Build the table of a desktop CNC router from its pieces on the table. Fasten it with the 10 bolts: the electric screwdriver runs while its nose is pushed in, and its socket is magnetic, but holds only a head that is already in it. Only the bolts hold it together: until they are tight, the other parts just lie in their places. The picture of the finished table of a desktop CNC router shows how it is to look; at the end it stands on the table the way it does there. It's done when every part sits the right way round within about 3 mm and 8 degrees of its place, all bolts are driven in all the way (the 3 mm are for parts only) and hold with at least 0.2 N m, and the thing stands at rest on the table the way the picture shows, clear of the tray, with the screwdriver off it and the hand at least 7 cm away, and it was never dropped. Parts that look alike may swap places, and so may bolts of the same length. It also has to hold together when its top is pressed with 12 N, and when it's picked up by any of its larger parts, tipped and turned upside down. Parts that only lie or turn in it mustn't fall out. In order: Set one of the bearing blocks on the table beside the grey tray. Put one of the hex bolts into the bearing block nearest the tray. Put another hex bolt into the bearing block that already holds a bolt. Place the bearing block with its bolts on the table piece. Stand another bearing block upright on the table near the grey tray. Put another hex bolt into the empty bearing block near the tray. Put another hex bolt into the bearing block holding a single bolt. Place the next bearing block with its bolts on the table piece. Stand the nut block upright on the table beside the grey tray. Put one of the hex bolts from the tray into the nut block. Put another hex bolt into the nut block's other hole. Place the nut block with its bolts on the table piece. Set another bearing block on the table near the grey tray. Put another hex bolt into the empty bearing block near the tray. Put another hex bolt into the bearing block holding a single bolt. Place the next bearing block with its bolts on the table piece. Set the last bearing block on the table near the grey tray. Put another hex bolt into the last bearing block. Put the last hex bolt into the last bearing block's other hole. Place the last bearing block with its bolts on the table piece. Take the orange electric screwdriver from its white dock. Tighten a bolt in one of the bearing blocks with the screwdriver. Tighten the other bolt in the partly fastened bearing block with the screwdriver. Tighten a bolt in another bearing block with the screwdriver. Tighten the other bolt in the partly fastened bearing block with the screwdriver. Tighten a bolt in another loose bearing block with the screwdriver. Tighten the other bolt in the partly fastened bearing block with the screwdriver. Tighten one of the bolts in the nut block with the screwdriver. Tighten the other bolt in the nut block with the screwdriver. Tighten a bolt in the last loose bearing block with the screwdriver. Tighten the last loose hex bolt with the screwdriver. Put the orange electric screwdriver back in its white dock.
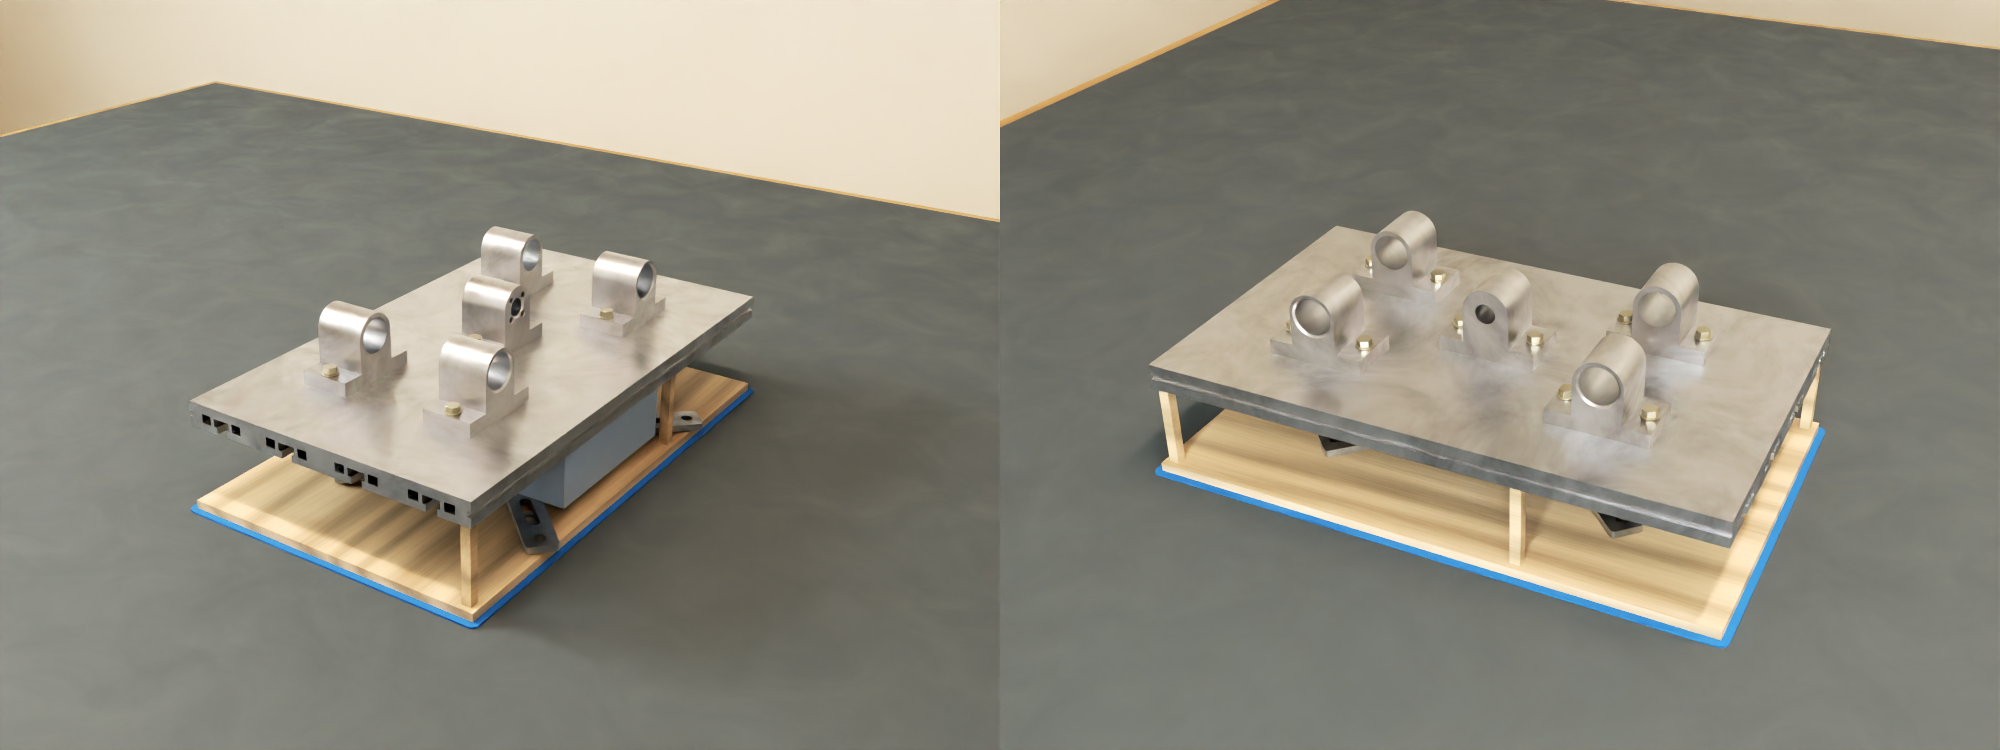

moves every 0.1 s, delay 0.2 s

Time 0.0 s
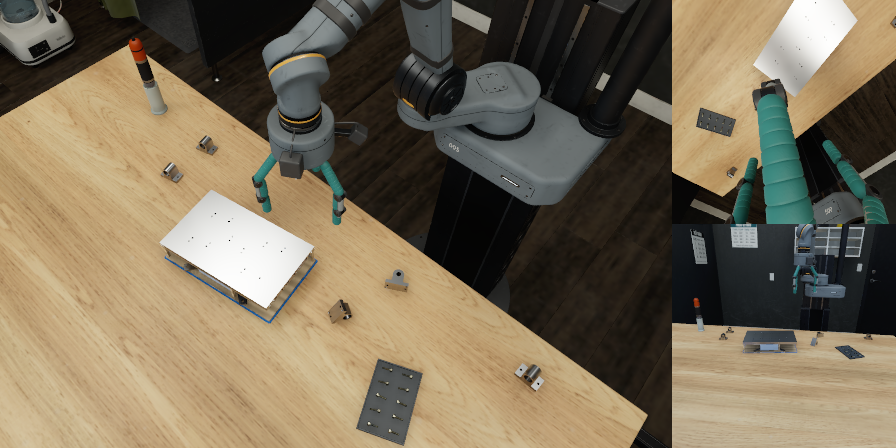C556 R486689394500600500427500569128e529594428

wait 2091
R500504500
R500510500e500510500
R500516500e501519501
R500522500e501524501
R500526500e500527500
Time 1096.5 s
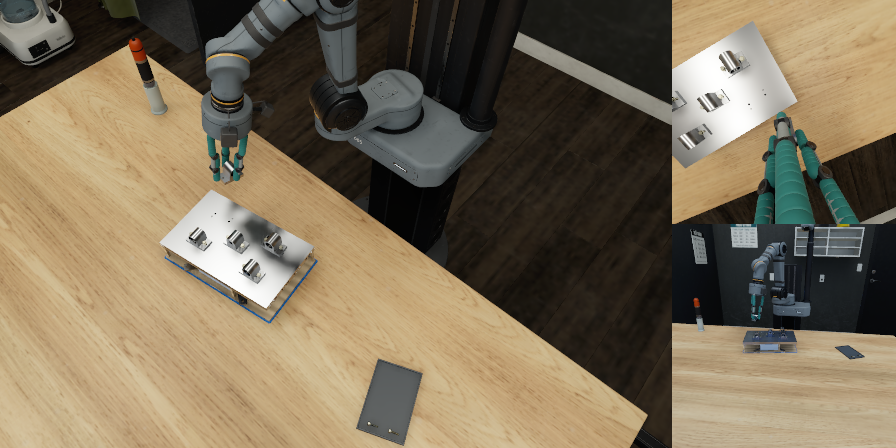C556 R441731441484598494404486524034e500631468

R522501454502468500500
R522501454502469500500
R522501456502470500500
R523501456502470501500
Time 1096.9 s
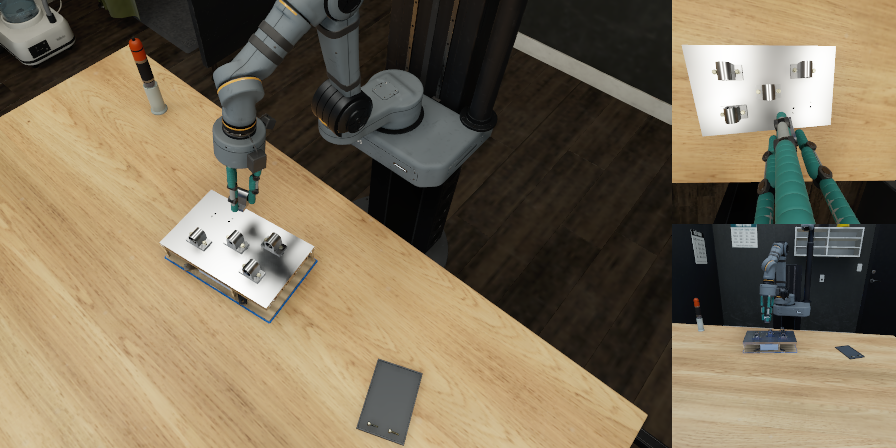C556 R449730424487599491403486481034e500631463

R524501455501470501500
R523501454501471501500
R522502455501473501500
R523504456501474501500
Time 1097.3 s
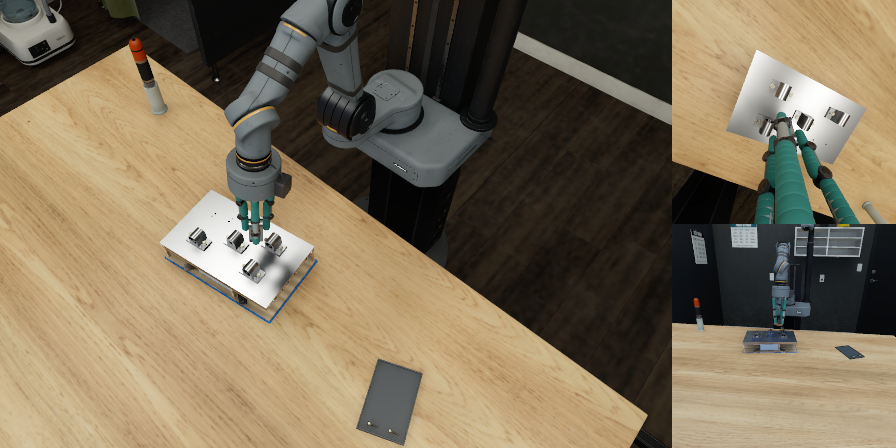C556 R460731401491599490425487435034e498633450

R524505456501475501500
R524507456500476501500
R524509456500477501500
R523510455500479501500
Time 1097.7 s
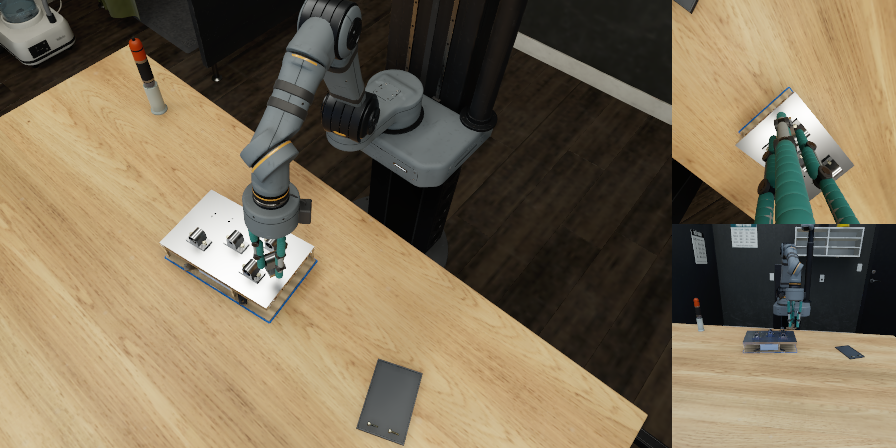C556 R470733382494599490456488411034e498636436

R520515458501481501500
R517526465502483500500
R512536472504486499500
R507542481505489498500
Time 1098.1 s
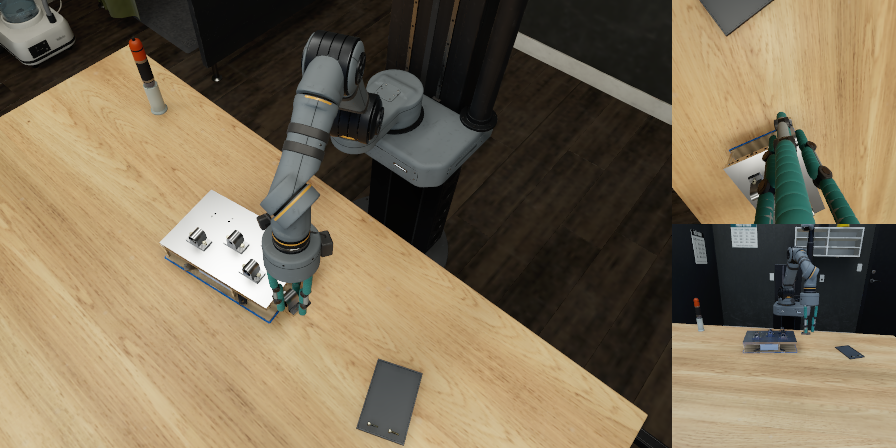C556 R480739363496600491487491401034e499644419

R503540489505492498500
R500531495503496499500
R499520499501499499500
R500510500
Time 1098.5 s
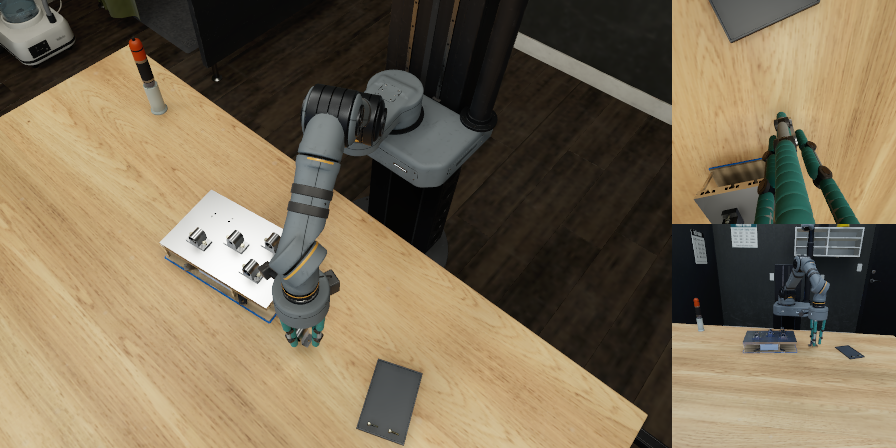C556 R483757356499600500502500400034e498656406

R500504501
hold
hold
R500500500
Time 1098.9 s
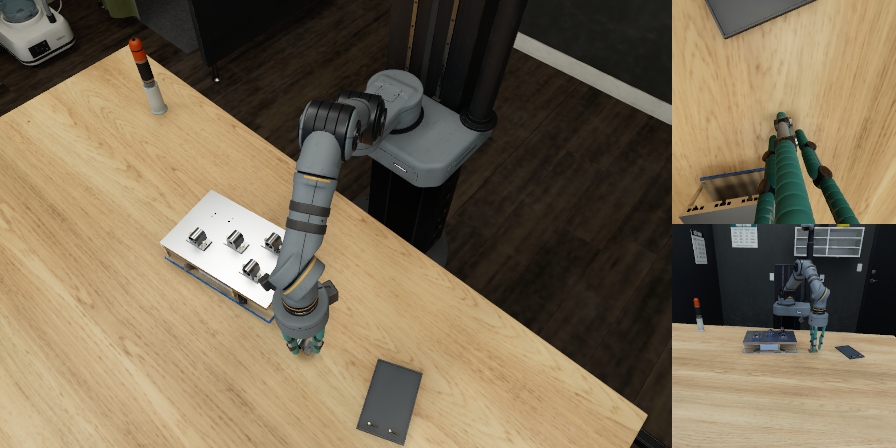C556 R483761356500600500503500400034e497657405

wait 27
R500502500
R500504499
R501505499
R501504499
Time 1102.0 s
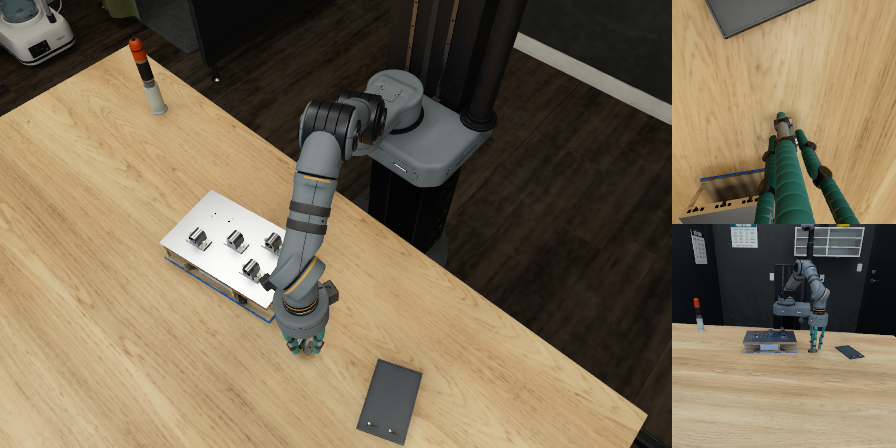C556 R483761356500600500503500400034e497658405

R500503500
R500502501
R500503501500499500500
hold
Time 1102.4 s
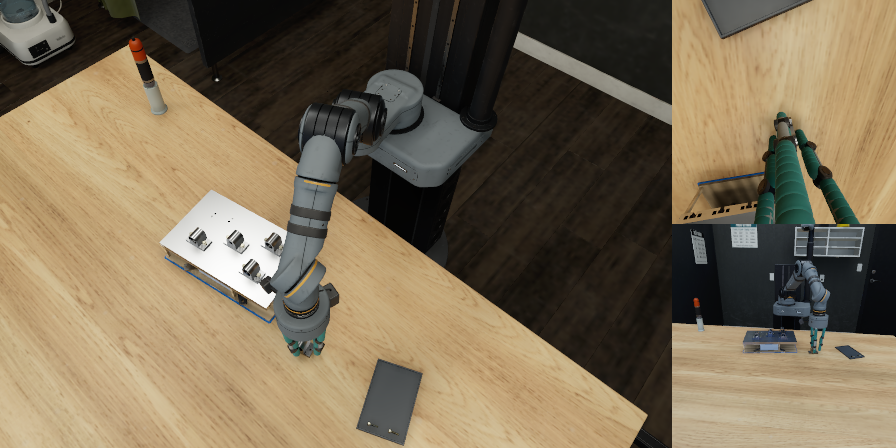C556 R483763355500600500502500400034e497658404

R500500500500500500500
hold
hold
hold
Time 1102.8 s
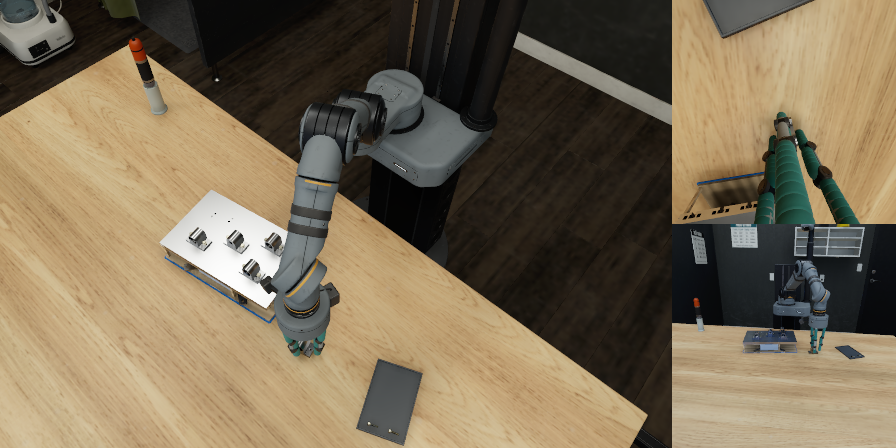C556 R483763355500600500503500400034e497658404

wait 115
R500500500500500500515
R500500500500500500506
hold
R500499500
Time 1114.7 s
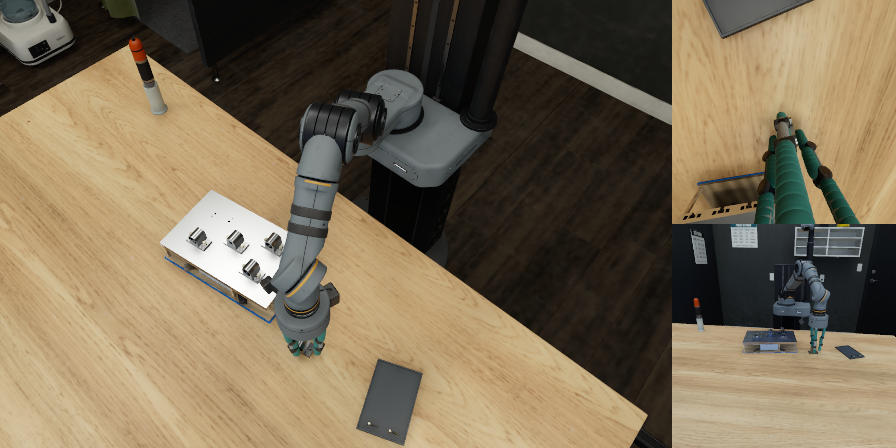C556 R483763355500600500503500400040e497658404

R500499500500500500507
hold
hold
hold
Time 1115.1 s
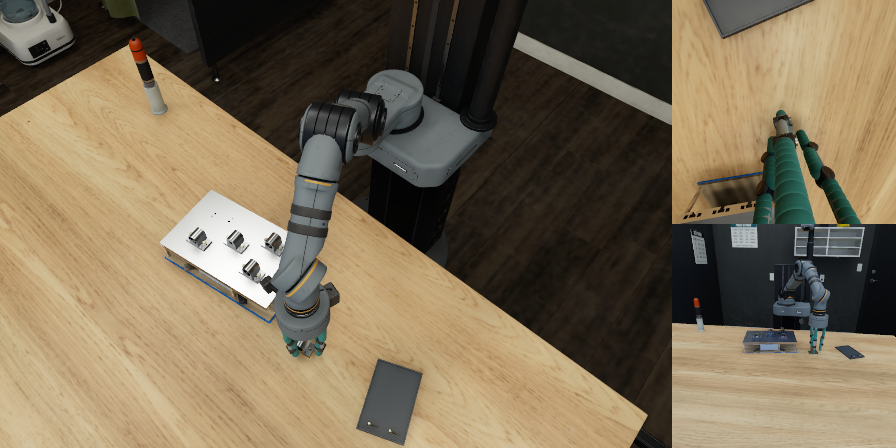C556 R483763355500600500503500400042e497658404

hold
R500499500
R500497500
R500490500
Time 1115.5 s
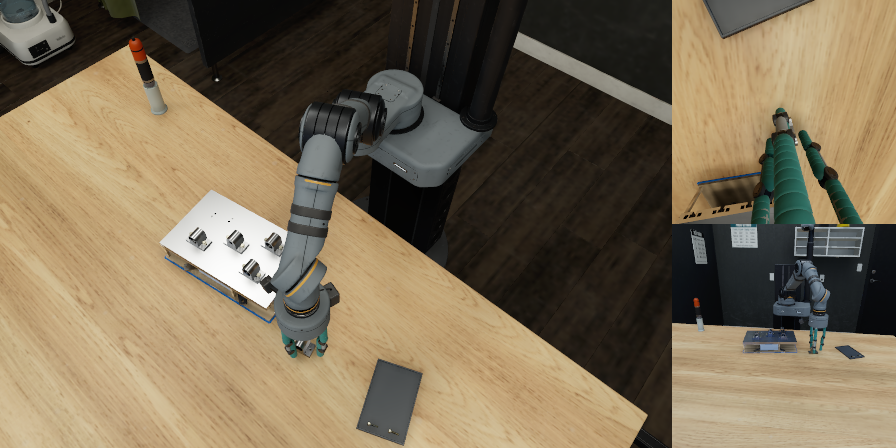C556 R483763355500600500503500400048e497658404

R500483500
R505475494499499499500
R512470485498497498500
R522477475497496498500
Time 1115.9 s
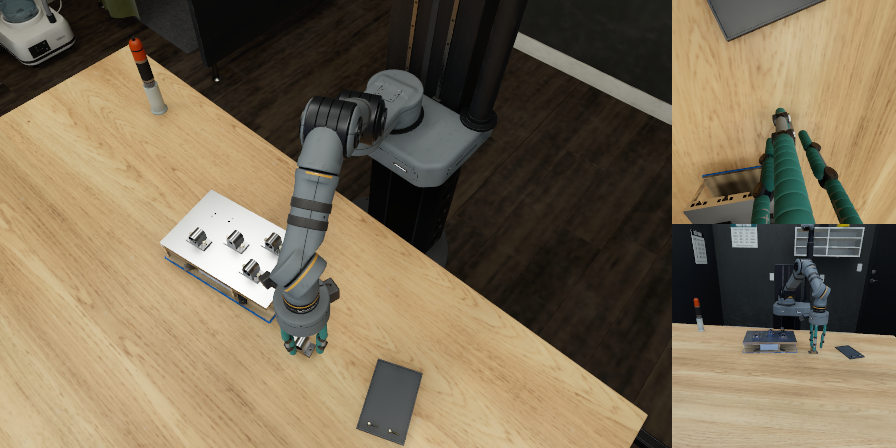C556 R484755354500600499503499400048e498655406

R531490467496495497469
R535499462495493497500
R534501462493493497500
R534502462492493496500
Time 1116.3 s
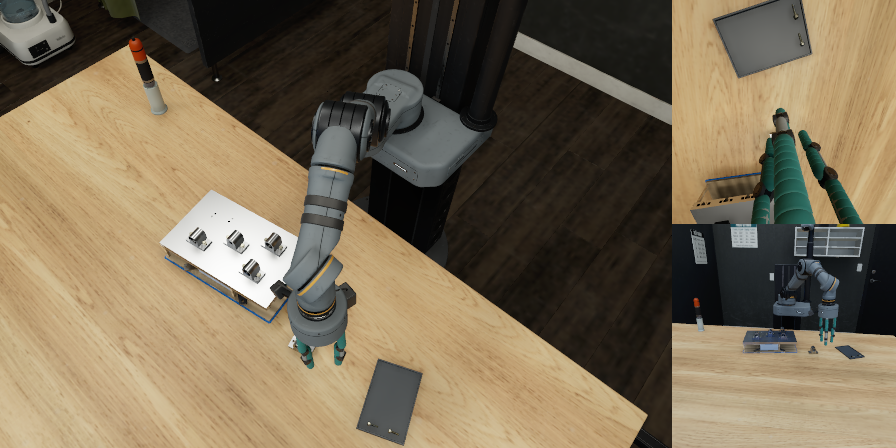C556 R496749341504600493511493401039e504658401

R534504461493493496500
R531511463493494497500
R528520468494495498500
R519522478495496498500
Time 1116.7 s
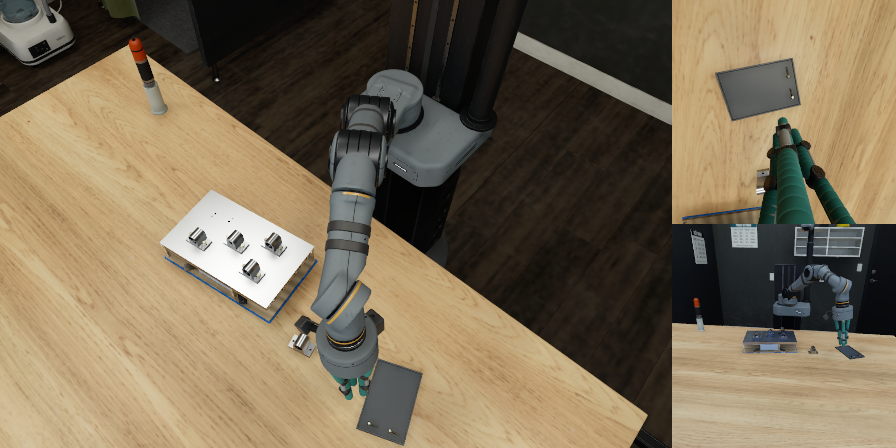C556 R510751324510598485521483404017e510667393

R509522487
R502516494
R500508498
R500502500499500500500
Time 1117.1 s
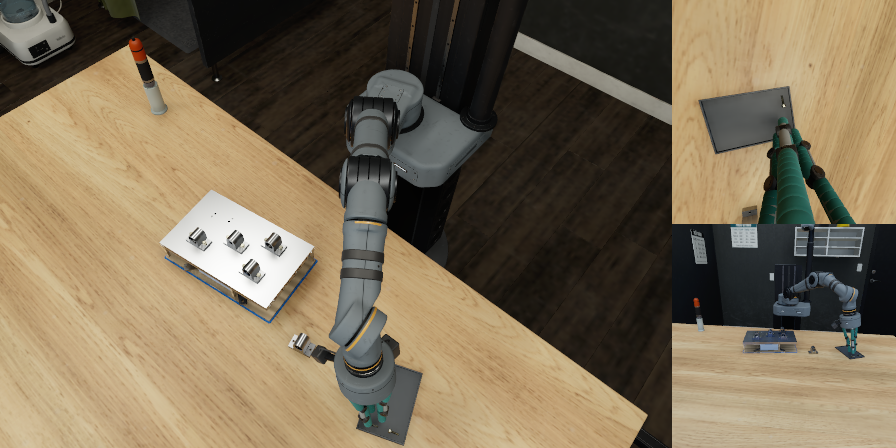C556 R515760318512597481524479405017e512674389

R499501500
hold
hold
hold
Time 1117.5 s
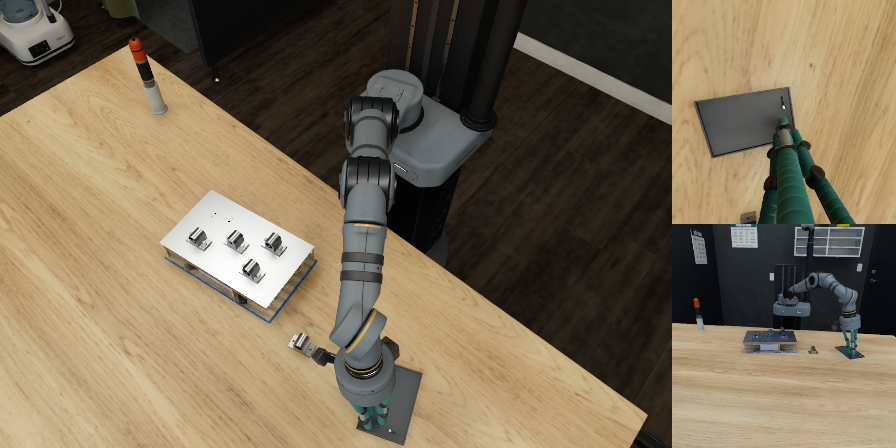C556 R515761318512597480524478405017e512674389

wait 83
R500501499
R501503498500501500500
R501505497500502500500
R501506496500502500500
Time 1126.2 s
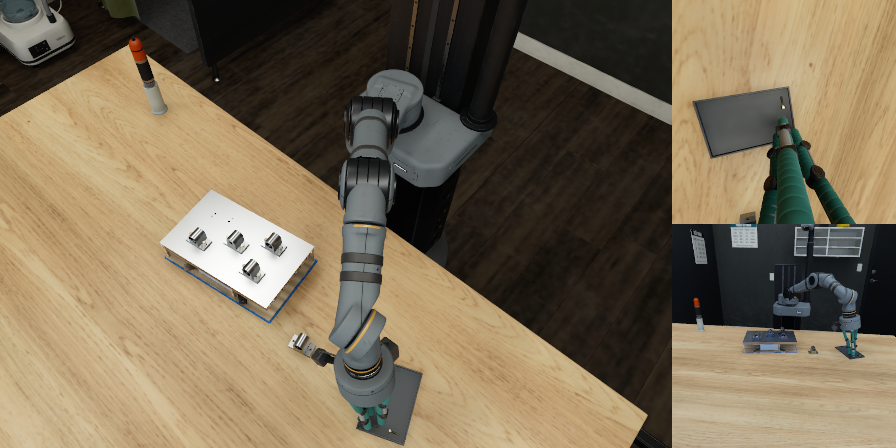C556 R515761317512597480524478405017e512674389

R500506497
R500504498
R500503499500500500497
R499502500500500500507
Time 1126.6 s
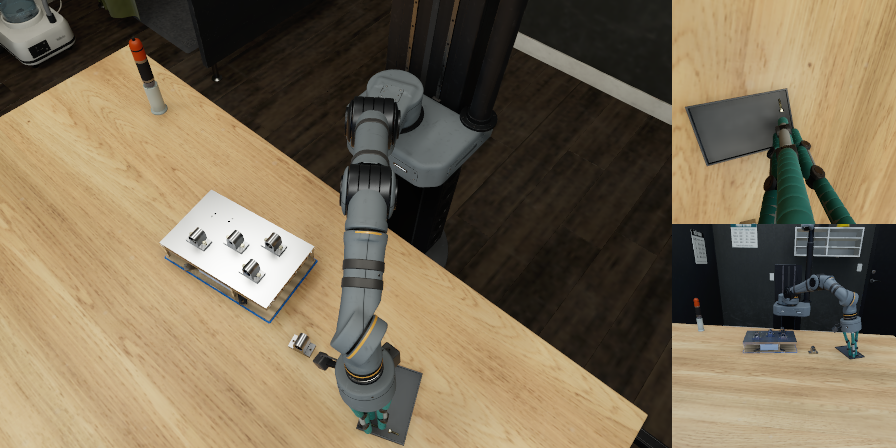C556 R515764316512597480522478405017e513677387

hold
hold
R500500500500500500496
hold
